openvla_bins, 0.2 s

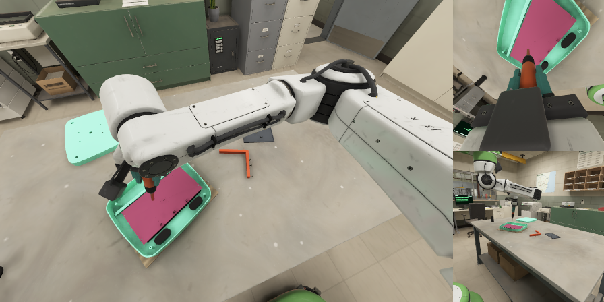R -197 69 392, -30 57 77, 95 20 23, 30. Base. Head -20 56. Camera 1355, 0 -56 -83

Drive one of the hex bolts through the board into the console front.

96 136 123 134 129 104 0 128 128 128 128 128
